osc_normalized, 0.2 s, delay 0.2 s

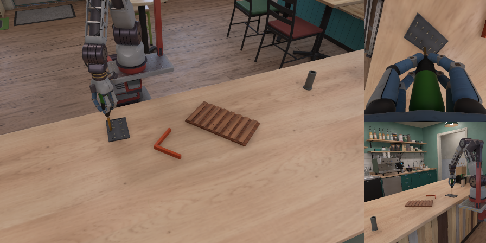R 718 -219 147, 5 -2 -100, 84 54 3, 7, tips 20 -10 145, 18 13 146, -18 12 145, -18 -12 146. Base. Camera 1757 -284 928, -70 28 -66, 38 93 0

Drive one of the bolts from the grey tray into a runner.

[-0.020, 0.001, -0.007, 0.005, 0.013, -0.042, 1.00, 0.000, 0.000, 0.000, 0.000, 0.000, 0.000, 0.000, 0.000, 0.000, 0.000, 0.000, 0.000, 0.000, 0.000, 0.000]
